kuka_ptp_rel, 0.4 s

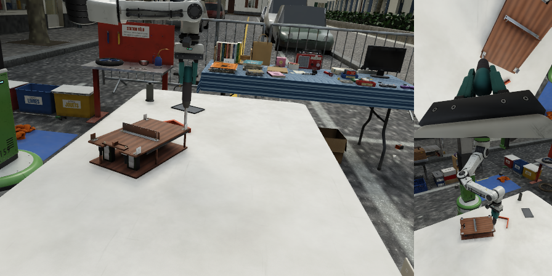R joints 59 73 -83 78 -111 93 91, 853 -170 1018, 1 -4 -100, -96 -27 0, 32. Torso joints 546. Base. Camera 1051 -1332 1266, -9 93 -36, 99 13 7

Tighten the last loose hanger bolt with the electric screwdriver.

PTP_REL {A1 0.00, A2 0.42, A3 0.25, A4 0.45, A5 0.37, A6 0.48, A7 0.35}
GRIP(0.0)
